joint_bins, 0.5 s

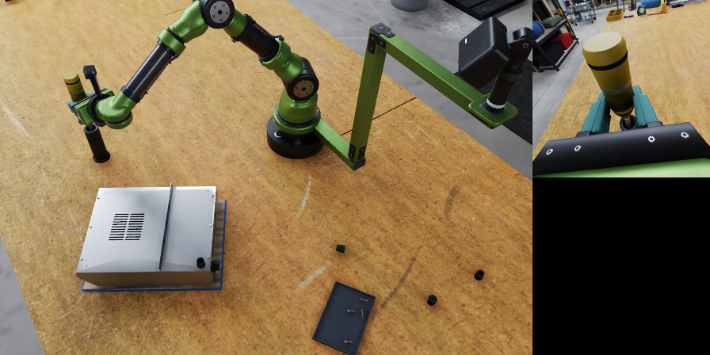R joints 21 37 20 92 -112 83 -83, 502 -248 200, 18 -89 -41, -98 -20 0, 36. Camera 634 804 997, -36 -55 -75, -83 56 -1

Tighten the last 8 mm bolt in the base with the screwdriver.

124 107 127 121 143 134 99 1
